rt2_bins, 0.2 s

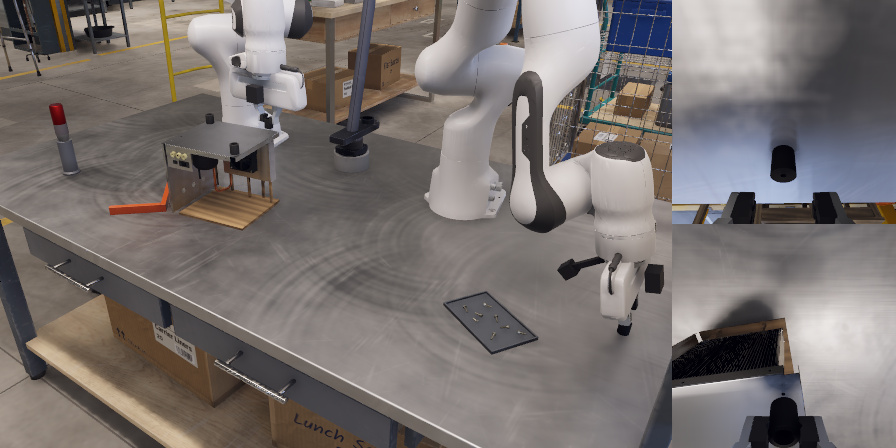R 313 -20 984, 2 0 -100, 0 100 0, 19. L 336 795 809, 0 26 -97, -100 0 1, 38. Camera 1266 853 1408, -71 -51 -48, -58 81 0

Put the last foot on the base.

0 128 128 122 128 128 128 253 128 129 117 128 128 128 135
